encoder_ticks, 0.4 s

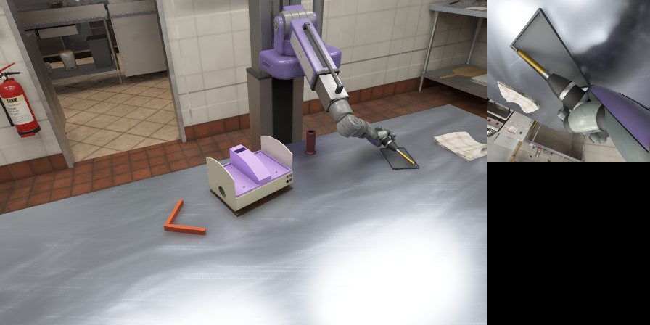R joints 6 62 106 62 -88 71, 565 165 75, 1 98 18, -17 18 -97, 0, tips 36 66 101, 19 31 75, 6 29 74, -8 26 68, -19 29 65. Torso joints 682. Base. Camera 1470 -762 711, -80 27 -53, 35 93 -6
2116,2758,106,2754,1047,2855,0,36,66,101,19,31,75,6,29,74,-8,26,68,-19,29,65,682,0,0,2048

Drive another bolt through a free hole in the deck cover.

2104,2752,97,2775,1090,2868,0,34,70,98,20,31,55,5,29,72,-9,27,55,-15,30,63,682,0,0,2048
